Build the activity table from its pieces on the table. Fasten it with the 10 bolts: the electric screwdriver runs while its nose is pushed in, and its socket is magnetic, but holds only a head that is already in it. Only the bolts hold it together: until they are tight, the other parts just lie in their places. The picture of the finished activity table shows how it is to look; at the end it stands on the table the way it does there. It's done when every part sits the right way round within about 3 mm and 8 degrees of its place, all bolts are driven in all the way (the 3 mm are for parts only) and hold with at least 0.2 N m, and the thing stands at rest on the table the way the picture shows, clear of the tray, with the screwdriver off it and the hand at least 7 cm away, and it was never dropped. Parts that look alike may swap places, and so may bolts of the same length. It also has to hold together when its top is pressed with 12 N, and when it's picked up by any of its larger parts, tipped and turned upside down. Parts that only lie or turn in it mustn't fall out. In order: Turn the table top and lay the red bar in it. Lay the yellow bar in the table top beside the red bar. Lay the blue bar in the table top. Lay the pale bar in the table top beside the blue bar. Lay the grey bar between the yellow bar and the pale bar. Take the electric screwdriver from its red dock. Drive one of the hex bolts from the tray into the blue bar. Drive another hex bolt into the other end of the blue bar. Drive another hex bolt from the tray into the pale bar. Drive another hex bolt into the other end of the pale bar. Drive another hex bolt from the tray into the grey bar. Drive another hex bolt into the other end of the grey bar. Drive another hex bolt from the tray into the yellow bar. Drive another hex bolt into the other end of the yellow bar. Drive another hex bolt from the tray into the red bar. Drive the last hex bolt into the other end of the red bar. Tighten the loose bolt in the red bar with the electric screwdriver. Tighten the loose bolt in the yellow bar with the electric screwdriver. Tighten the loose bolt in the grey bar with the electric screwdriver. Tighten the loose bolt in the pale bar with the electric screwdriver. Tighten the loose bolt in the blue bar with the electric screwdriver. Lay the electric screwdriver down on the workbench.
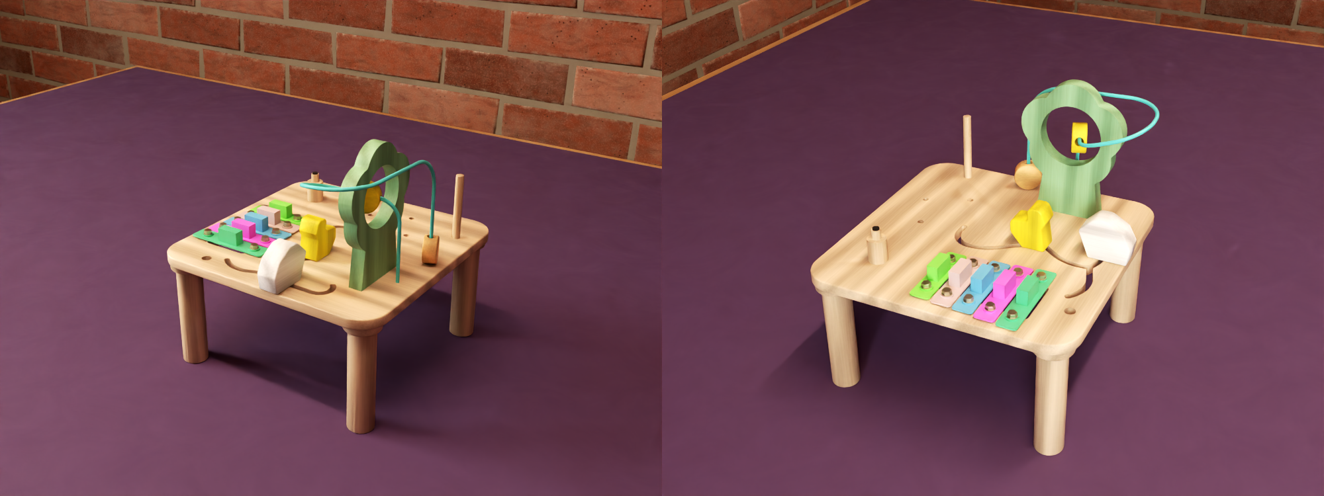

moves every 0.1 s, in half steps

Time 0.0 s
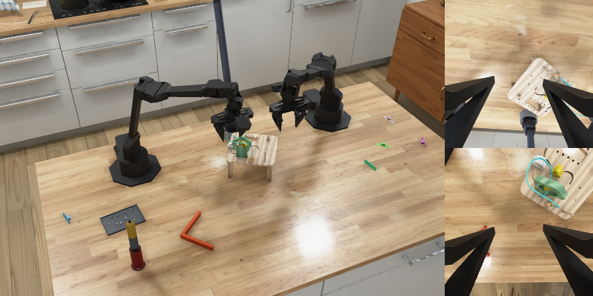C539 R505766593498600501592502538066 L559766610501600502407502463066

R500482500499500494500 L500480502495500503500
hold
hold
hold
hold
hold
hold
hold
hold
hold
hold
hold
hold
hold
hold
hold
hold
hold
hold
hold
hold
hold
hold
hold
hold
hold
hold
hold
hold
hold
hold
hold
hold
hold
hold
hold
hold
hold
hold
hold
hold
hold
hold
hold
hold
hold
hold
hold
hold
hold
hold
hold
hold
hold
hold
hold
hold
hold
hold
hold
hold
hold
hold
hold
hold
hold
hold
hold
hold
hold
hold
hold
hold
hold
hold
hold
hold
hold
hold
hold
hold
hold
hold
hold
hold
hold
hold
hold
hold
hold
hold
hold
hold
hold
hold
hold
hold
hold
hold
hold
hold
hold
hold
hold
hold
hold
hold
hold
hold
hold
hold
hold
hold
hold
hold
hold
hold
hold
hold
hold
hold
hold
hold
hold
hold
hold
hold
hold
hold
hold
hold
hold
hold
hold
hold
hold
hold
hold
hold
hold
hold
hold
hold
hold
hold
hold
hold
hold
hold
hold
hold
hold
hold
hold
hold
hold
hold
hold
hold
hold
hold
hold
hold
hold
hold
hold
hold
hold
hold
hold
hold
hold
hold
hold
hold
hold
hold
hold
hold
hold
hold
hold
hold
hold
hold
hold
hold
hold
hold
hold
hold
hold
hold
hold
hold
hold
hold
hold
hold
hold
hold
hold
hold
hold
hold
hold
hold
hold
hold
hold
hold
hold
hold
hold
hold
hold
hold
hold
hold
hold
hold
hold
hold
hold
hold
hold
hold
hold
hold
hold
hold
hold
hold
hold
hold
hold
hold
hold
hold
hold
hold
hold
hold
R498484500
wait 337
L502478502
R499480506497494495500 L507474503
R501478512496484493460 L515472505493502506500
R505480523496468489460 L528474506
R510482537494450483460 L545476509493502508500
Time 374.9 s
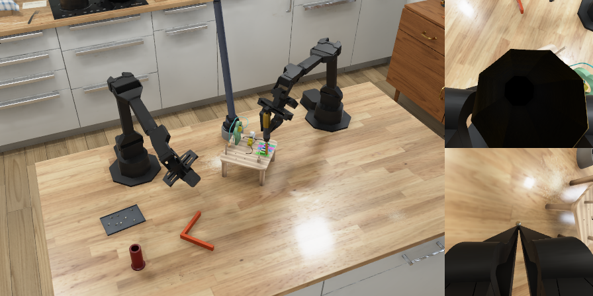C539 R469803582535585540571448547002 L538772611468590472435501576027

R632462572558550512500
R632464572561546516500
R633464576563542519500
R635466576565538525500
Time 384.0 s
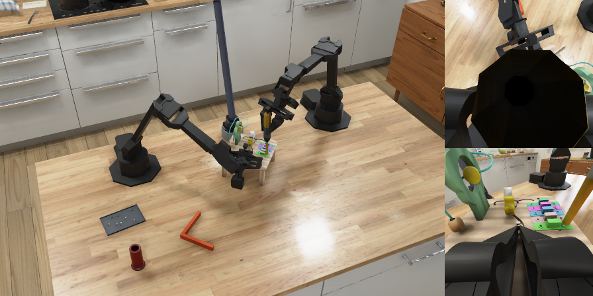C539 R523802617531541586594501465002 L538773611466589470435501576027

R497504496 L509498504
R495504497 L509502504
L509506506
L509508504
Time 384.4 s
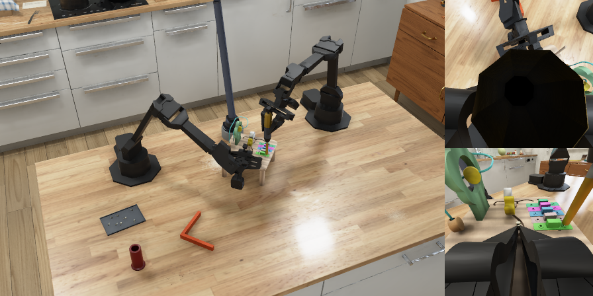C539 R523802617532539586594500465002 L539773612465588469435501576027

L507508505
hold
hold
L504504501
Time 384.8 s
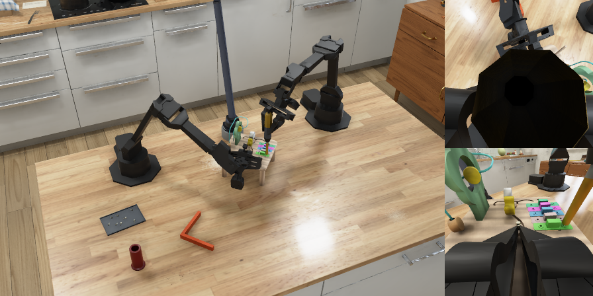C539 R523802617532539586594501465002 L539773612465588468435501576027

L497496496
L494490493
L492484489
L492482489
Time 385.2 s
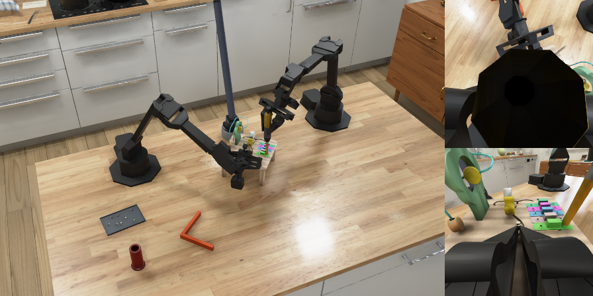C539 R523802617532539586594501465002 L538773611466589470435501576027

hold
hold
L494486493
hold
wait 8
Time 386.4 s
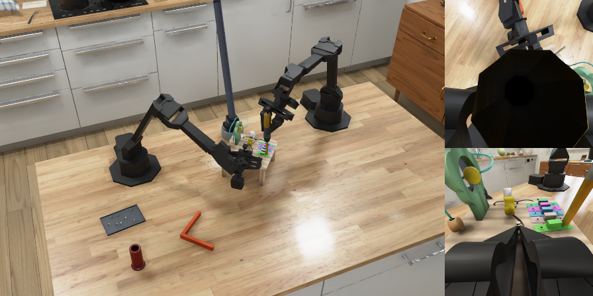C539 R523802617532539586594501465002 L538773611466589471435501576027

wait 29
L497484495
L501484494
L503482493
L503480495
L504484499
L502492508
